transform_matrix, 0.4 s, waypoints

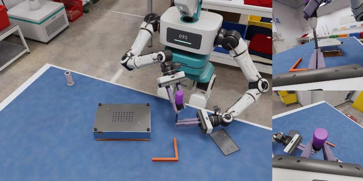R 527 139 248, 46 53 -71, 76 -65 0, 36. L 514 137 107, 55 -83 1, -83 -55 0, 2. Base. Camera 1268 360 1111, -61 -38 -70, -49 87 -5
right matrix: 0.462 0.756 0.463 0.527 0.536 -0.654 0.533 0.139 0.706 0.002 -0.708 0.248; gripper: 0.036
left matrix: -0.006 -0.834 0.552 0.514 0.008 -0.552 -0.834 0.137 1.000 0.000 0.010 0.107; gripper: 0.002
base: 0.000 0.000 0.000

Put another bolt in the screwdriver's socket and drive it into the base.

right matrix: 0.466 0.755 0.460 0.526 0.536 -0.655 0.532 0.140 0.704 -0.001 -0.710 0.251; gripper: 0.000
left matrix: -0.011 -0.833 0.552 0.514 0.016 -0.553 -0.833 0.137 1.000 -0.001 0.019 0.109; gripper: 0.000
